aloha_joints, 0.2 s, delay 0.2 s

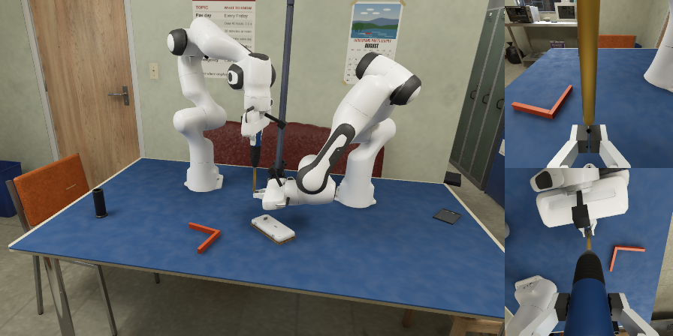R joints 49 -20 -4 137 -1 63 -34, 371 -53 349, 0 -1 -100, 99 -17 0, 37. L joints -19 34 52 144 115 53 1, 370 -43 137, 1 -99 -13, -100 -1 0, 2. Camera 1489 128 681, -92 -16 -36, -18 98 2
[-0.329, 0.590, 0.914, 2.506, 2.003, 0.922, 0.015, 0.02, 0.859, -0.346, -0.073, 2.392, -0.025, 1.098, -0.594, 0.46]

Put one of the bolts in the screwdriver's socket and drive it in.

[-0.332, 0.587, 0.915, 2.507, 2.002, 0.925, 0.016, 0.04, 0.909, -0.348, -0.117, 2.397, -0.047, 1.094, -0.969, 0.34]
